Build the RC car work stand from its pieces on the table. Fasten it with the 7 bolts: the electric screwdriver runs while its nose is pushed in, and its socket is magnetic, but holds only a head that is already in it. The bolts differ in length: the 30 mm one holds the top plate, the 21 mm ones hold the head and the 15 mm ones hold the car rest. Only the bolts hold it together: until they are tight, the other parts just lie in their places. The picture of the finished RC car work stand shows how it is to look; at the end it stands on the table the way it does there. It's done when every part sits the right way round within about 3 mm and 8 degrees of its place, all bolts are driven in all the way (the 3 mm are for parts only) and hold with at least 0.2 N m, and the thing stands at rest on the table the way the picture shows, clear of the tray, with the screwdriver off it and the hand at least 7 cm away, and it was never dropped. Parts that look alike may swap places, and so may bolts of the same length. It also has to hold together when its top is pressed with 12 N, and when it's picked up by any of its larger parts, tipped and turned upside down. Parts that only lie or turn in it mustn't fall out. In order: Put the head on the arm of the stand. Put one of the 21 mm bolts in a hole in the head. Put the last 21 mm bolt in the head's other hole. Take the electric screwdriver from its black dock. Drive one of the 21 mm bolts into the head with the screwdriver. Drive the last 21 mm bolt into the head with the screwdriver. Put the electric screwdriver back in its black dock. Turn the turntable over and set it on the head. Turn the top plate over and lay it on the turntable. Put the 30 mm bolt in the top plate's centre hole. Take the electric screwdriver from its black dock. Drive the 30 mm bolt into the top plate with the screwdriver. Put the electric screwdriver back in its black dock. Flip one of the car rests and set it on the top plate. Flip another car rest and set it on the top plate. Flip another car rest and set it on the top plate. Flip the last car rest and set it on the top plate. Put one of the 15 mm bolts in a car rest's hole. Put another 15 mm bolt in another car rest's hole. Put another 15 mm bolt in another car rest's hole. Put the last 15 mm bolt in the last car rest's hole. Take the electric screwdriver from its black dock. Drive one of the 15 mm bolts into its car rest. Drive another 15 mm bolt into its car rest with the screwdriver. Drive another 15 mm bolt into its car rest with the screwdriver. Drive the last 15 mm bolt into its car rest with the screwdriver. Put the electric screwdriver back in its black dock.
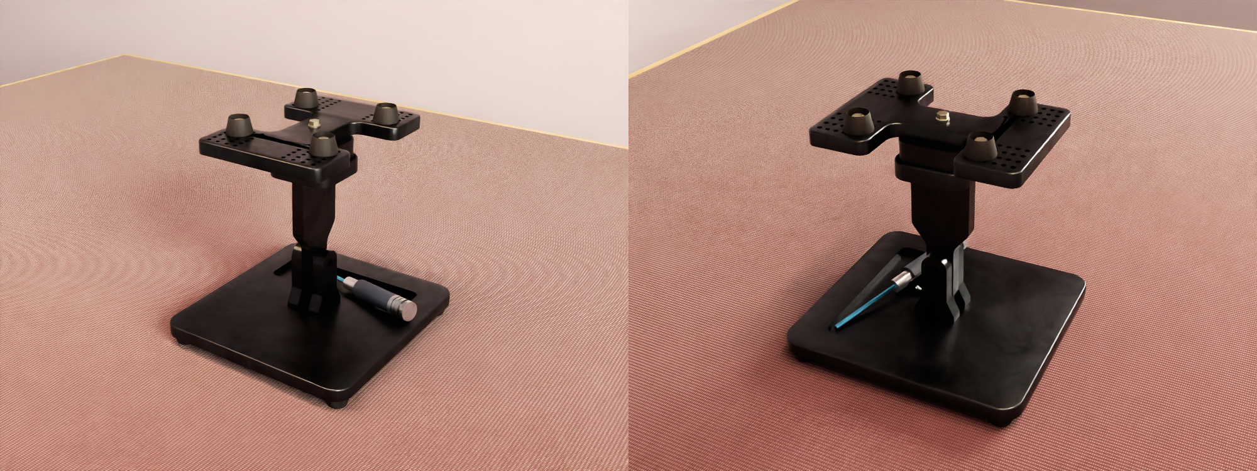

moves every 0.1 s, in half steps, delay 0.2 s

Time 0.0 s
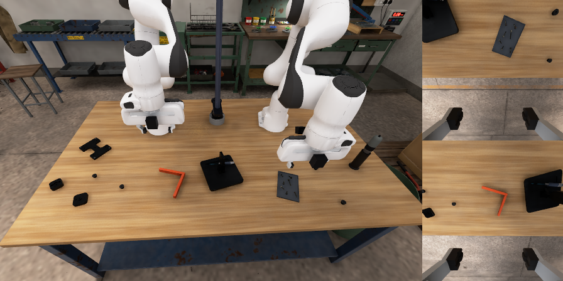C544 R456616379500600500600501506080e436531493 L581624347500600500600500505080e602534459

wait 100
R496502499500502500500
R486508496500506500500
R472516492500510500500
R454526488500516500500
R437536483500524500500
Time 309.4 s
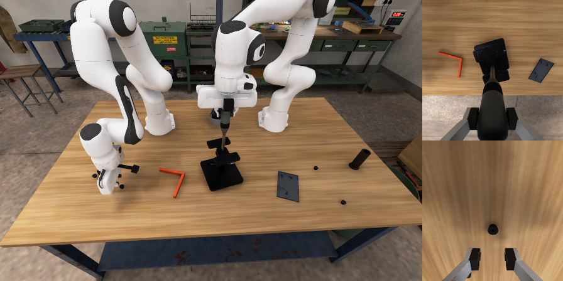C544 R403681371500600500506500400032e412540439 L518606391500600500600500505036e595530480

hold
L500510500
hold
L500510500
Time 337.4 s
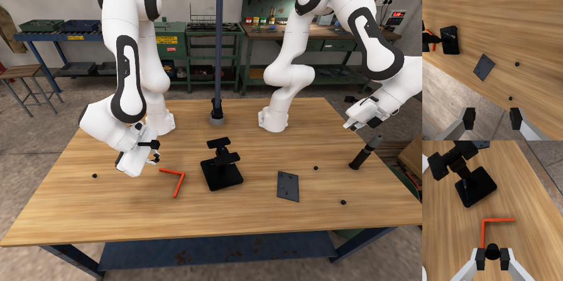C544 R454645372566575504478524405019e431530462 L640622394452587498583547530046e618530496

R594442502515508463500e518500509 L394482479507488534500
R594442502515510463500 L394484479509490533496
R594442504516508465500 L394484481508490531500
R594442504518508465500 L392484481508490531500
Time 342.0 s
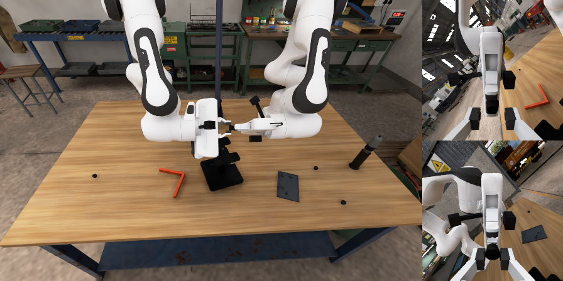C544 R521607375600501505503570429019e435531459 L523607376400501495497571571032e601531468

hold
L500500500
L500498500500500500496
hold
L500500500
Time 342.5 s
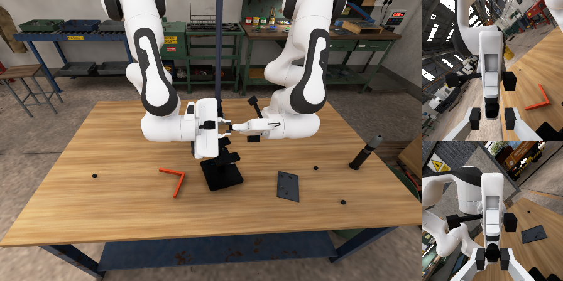C544 R521607375600501505503570429019e435531459 L522607376400501495497571571032e600531467

L500500500500500500496
L500500500500500500496
L500500500500500500496
L500500500500500500496
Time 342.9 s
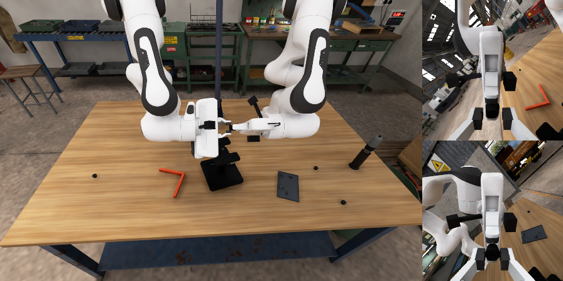C544 R521607375600501505503570429019e435531459 L522607376400501495497571571025e600531468

L500500500500500500496
L500500500500500500496
L500500500500500500496
hold
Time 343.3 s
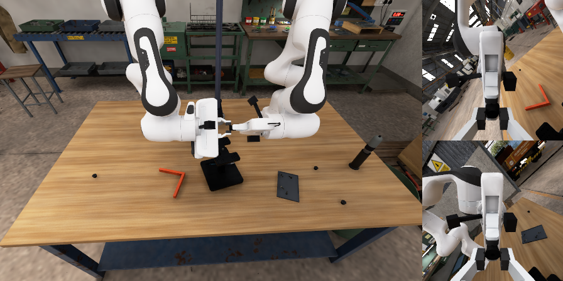C544 R521607375600501505503570429019e435531459 L522607376400501495497571571017e600531468

L500500500500500500496
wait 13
R500500500500500500514
R500500500500500500513
hold
hold
hold
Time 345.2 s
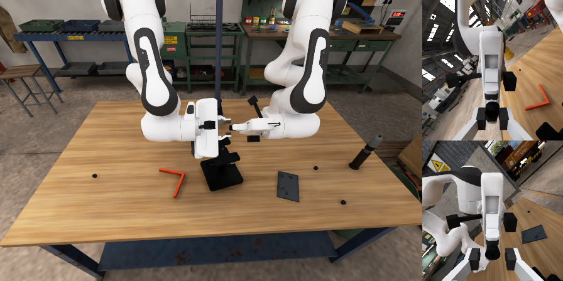C544 R521607375600501505503570429033e435531459 L522607376400501495497571571017e600531468

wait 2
R496500499
R489500499
R478500499 L504500501
R470502499 L511500501
R464502499 L522500501
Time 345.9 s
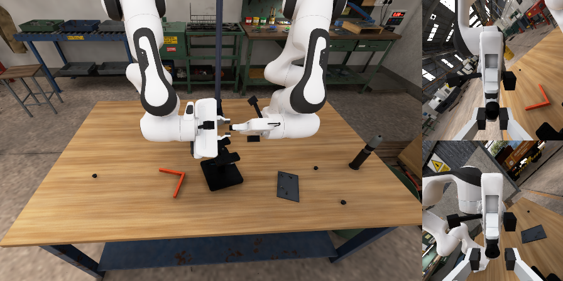C544 R520607375600501505503570429032e435531460 L522607376400501495497571571017e600531468

R463500498 L530500501
R472498497 L530500501
R480500498 L522500501
L511498501
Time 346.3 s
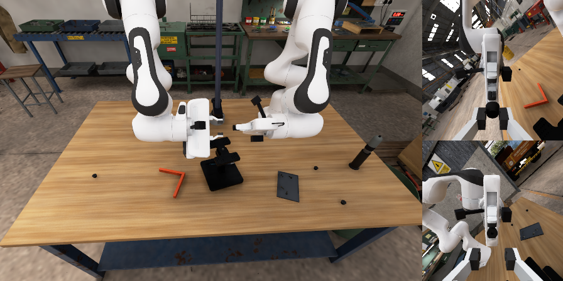C544 R513607375600501505503570429032e435531462 L526607376400501495497571571017e601531468

R496500499
hold
hold
hold
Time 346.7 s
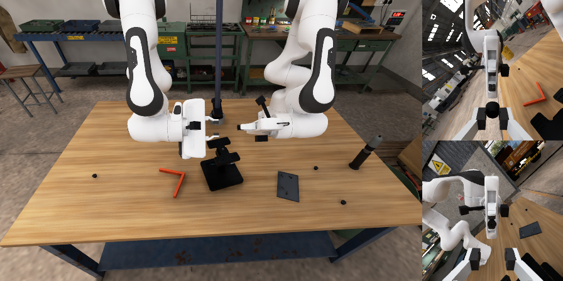C544 R511607375600501505503570429032e435531462 L529607376400501495497571571017e602531469

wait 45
R494502500 L503502503501500497500
R484504501499500503500 L506506506501500491500
R465508501496500508500 L507512515500500481500
R444514502494498513500 L504518526502500468500
R422522501491498518500 L501526535504500454500
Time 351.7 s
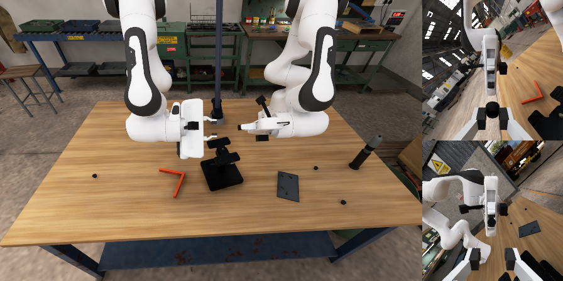C544 R508607375600502505502570429032e435531462 L530608377400505495500570571017e603530470

R410530503487498523500 L498532543502500442500
R405534505484498527500 L493536547501500434500e522496554
R403538505484496529500e512500517 L486536547502498432500
R403540507485496530500 L484538546502498432500
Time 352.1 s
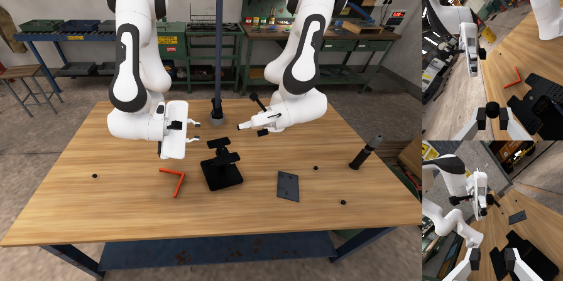C544 R492612375599516505493564423032e436530466 L530614385408538496524565572017e607529479

R405542507485494530500 L481538544500498432500
R405542507485494530500 L481538542500500432500
R405544507485494530500 L480540541500500432500
R405544507486492532500 L483544537501500434500
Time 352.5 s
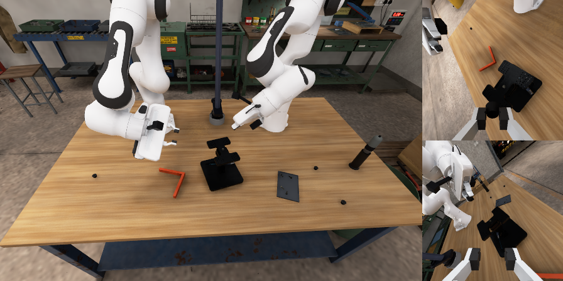C544 R474619376594534505485554417032e437530469 L528620393432573497547548574017e608529487

R405546507487492532500 L484546535502500436500
R403546507487490532500 L491546528502500442500
R404548509487490530500 L494542521501500451500
R406548508487490530500 L498534513501500464500
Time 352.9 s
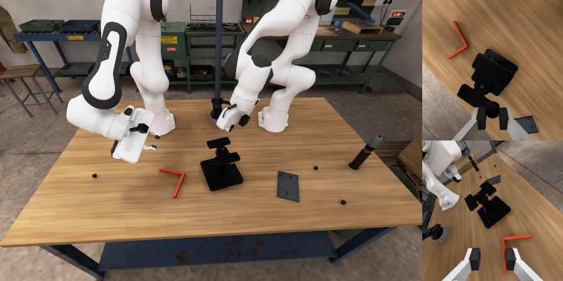C544 R451630378583556504478539410032e436530469 L524630402478598499565515575016e601529487

R406548508487490532500 L497524509501500477500
R405546507487490532500 L499514504501500489500
R405548507489488531500
R408550508492488532500
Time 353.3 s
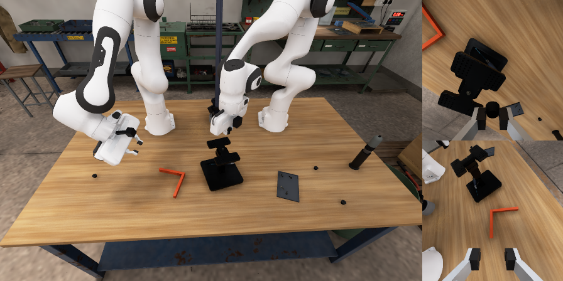C544 R431639380569572503478525406032e432530467 L523637404502600499566499575016e596530481

R406550508490488533500
R406550508489488531500
R408552508491486530500
R410552507492486532500
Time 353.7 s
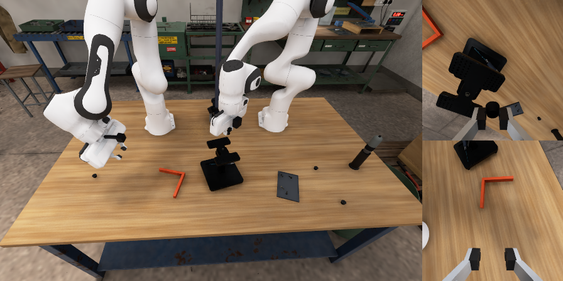C544 R412649382552586503483514402032e427530464 L523637404502600500566499575016e595530480

R409554505492486532500
R410554507494488532500
R410556509494488532500
R412556508494486534500
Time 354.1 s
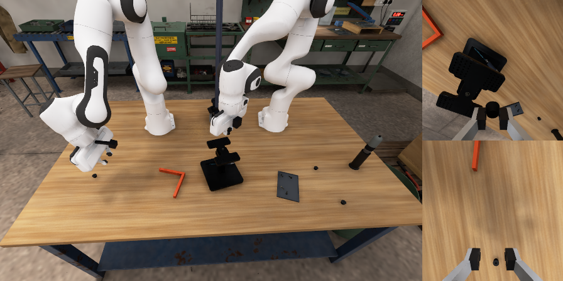C544 R393660383533595502491505401032e419531459 L523637404502600499566499575016e595530480

R414558508496486531500e433522476
R422558507497486528500
R434556505496488525500
R454546503496492518500
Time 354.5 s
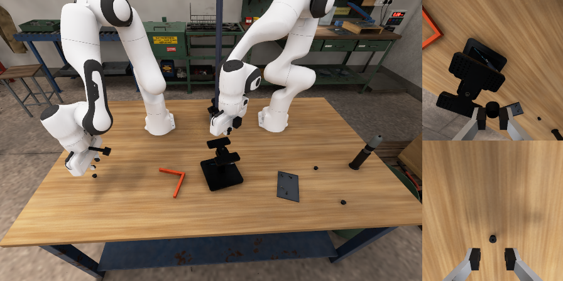C544 R377670385514599501499502400032e407535454 L523637404502600499566499575016e595530480

R472532503497496511500
R487518500498496507500
R496508499499498504500
hold
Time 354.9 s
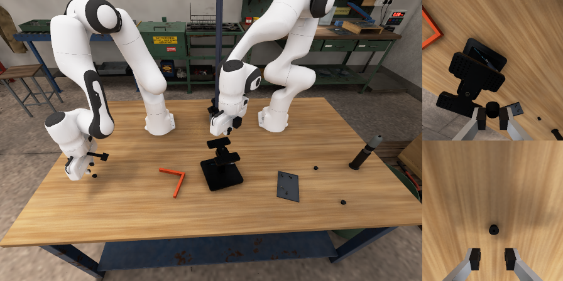C544 R366680386501600500505500400032e397539449 L523637404502600500566499575016e595530480

hold
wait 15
L500502500
L500508500
L500518500
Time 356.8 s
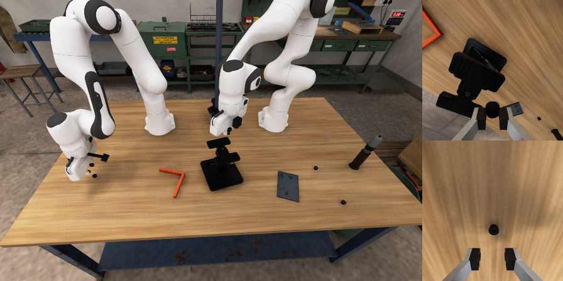C544 R366680386500600500506500400032e397540448 L523637404502600500566499575016e595530480

L498530501
L498538501
L500536500
L502528499
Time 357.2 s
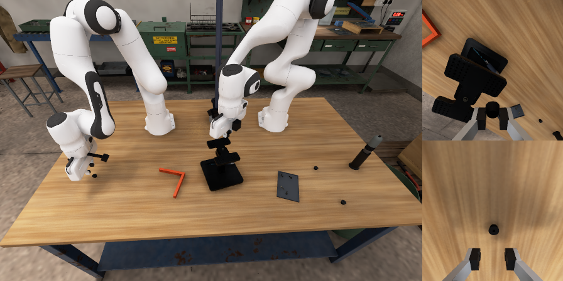C544 R366680386500600500506500400032e397540448 L523642404502600500566499575016e594530478

L500520500
L500514500
L500510500
L500510500
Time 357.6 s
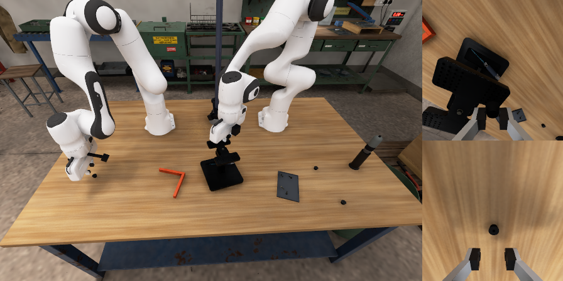C544 R366680386500600500506500400032e397540448 L523647404502600500566499575016e592531474

L500508500
L500506500
hold
hold
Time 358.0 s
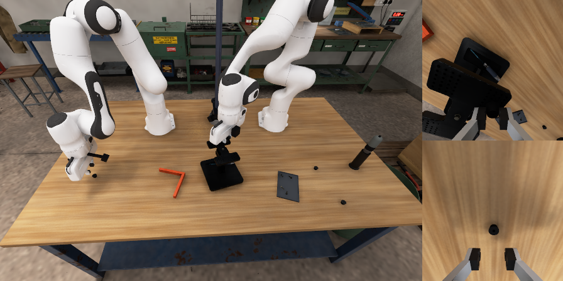C544 R366680386500600500506500400032e397540448 L523649404502600500566499575016e592531473

hold
hold
hold
hold
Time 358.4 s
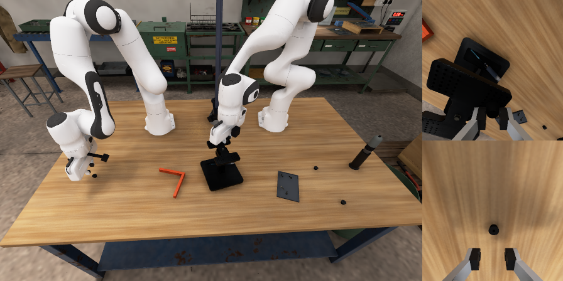C544 R366680386500600500506500400032e397540448 L523649404502600500566499575016e592531473

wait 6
L500500500500500500515
L500500500500500500511
hold
hold
hold
L500496500
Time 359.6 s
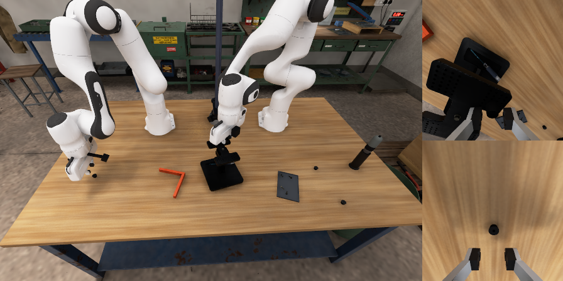C544 R366680386500600500506500400032e397540448 L523649404502600500566499575027e592531473

L500490500
L500478500
L500466500
L500458500
L499454498
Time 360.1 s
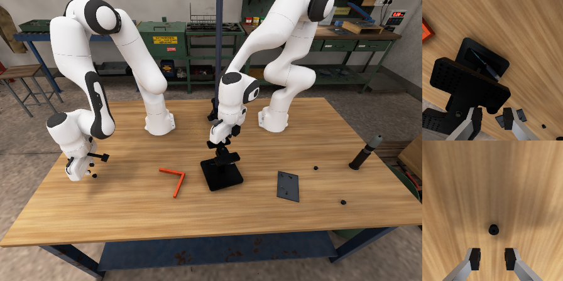C544 R366680386500600500506500400032e397540448 L523647404502600500566499575027e592531474

L500462500
L500474500
L500488500
hold
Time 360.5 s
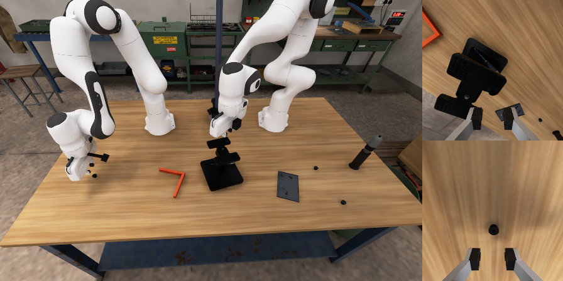C544 R366680386500600500506500400032e397540448 L523638404502600499566499575027e595530479

hold
hold
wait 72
R500504500
R499510498
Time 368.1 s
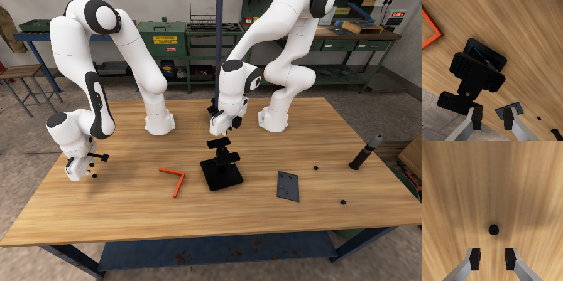C544 R366680386500600500506500400032e397540448 L523637404502600500566499575027e595530480

R501522497
R503536497
R502542499
R502540499
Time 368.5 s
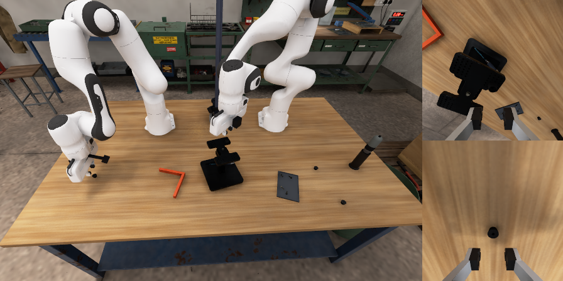C544 R366684385500600500506500400032e395541447 L523637404502600500566499575027e595530480

R500530500
R500520500
R498508501
hold
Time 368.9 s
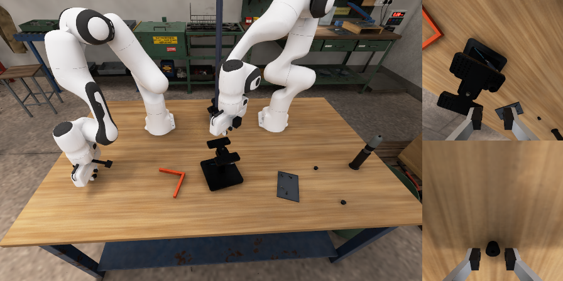C544 R366691385500600500506500400032e391546441 L523637404502600499566499575027e595530480

hold
R500500500500500500496
hold
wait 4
R500500500500500500496
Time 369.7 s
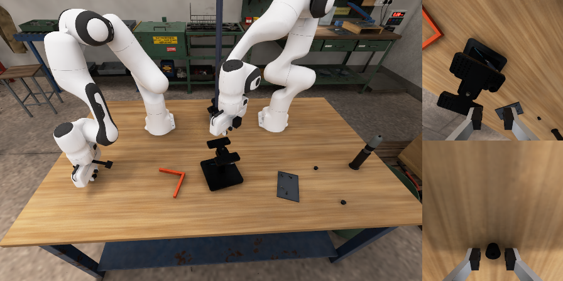C544 R366692385500600500506500400032e391547441 L523637404502600500566499575027e595530480

hold
R500500500500500500496
hold
R500500500500500500496
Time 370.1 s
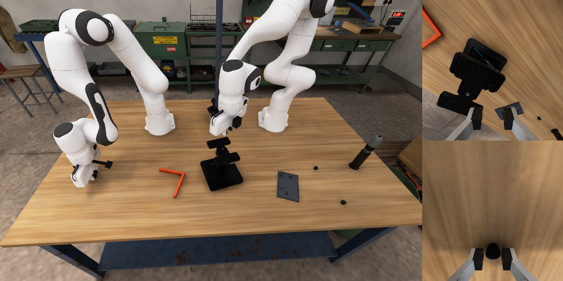C544 R366692385500600500506500400024e391547441 L523637404502600500566499575027e595530480

hold
R500500500500500500496
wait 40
R504494499
R508484499499502498500
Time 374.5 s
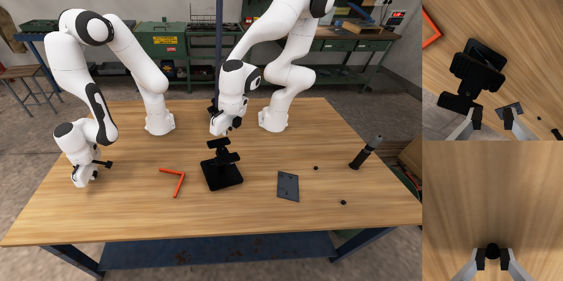C544 R366692385500600500506500400019e391547441 L523637404502600500566499575027e595530480

R521466499500504494500
R534452499503506489500
R551438495502508482500
R568432494502510476500
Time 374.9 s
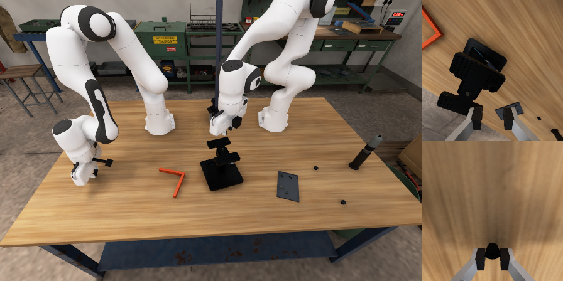C544 R369687385503600499504499400019e393544443 L523637404502600500566499575027e595530480

R580432494504512473500
R587436494505512471500
R589440493507512470500
R592442492507512470500
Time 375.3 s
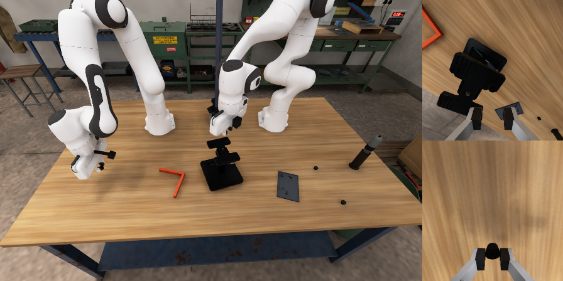C544 R383674384518598501496501400019e403536452 L523637404502600500566499575027e595530480

R594442492507514470500
R594444492507512470500
R594444492507512470500
R595446493509512470500
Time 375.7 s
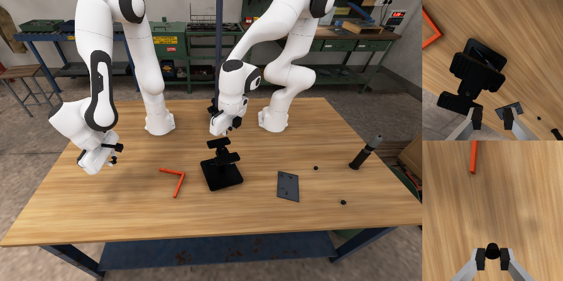C544 R402662383537593502486507401019e417532458 L523637404502600500566499575027e595530480

R597448493509512470500e550496517
R597450493509510470500
R596450491509510470500
R597450493511510469500
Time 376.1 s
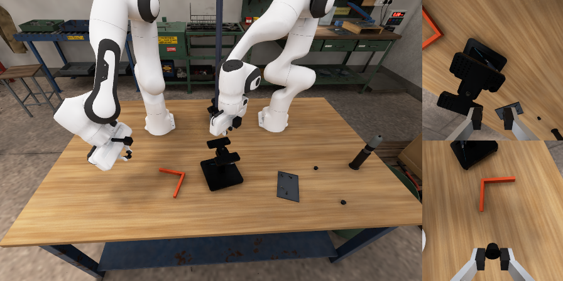C544 R422651382555583503480517403019e429530462 L523637404502600500566499575027e595530480

R597450493511510469500 L500494500499500503500
R597450493511510469500 L501488497498500507500
R597450493511508471500 L506476492499500517500
R597450493511508471500 L510466486499500530504
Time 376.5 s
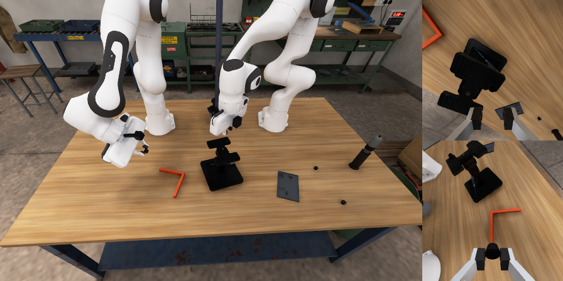C544 R442641380571570504477528407019e436530466 L523636404501600499566500575027e595530480

R599450492511508471500e518502511 L513458481498500543500
R599452492513508470500 L516454473498500556500
R599454492513506470500 L523452467498500562500
R599454492513506470500 L525454462497500566500
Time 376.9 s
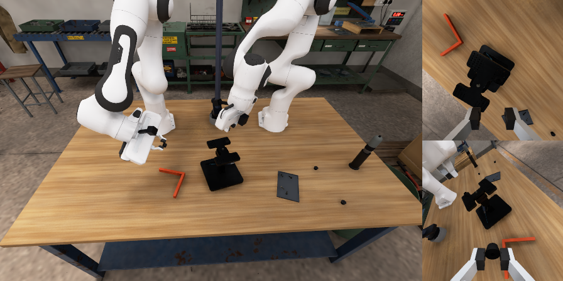C544 R462631379584555505478541411019e440530469 L525629401476597498564517575031e600529487

R599454492513506470500 L525458460497500566500
R599454494513506470500 L526462458499500566500
R599454494514506472500e503500495 L525462456499500566500
R599454494516504471500 L525462454498500568500
